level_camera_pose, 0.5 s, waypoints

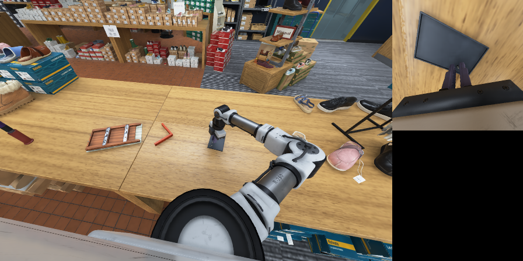R 112 662 479, -7 100 -3, 37 0 -93, 11. Base. Head 9 50. Camera 695, 0 77 64, 100 0 0
R528665370493600497537500407011 B500500500 E500500

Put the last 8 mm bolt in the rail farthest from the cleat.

R528670370492600497537500407011
